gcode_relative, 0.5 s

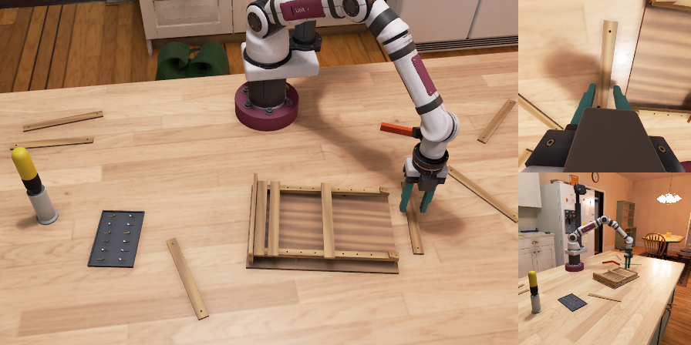R 397 275 28, 0 -1 -100, -17 -99 1, 34. Camera 1131 -171 995, -67 9 -74, 13 99 0

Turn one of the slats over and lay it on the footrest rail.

G91 G1 X1.8 Y0.8 Z-8.4 A0.5 B-0.1 C0.0 S33.6
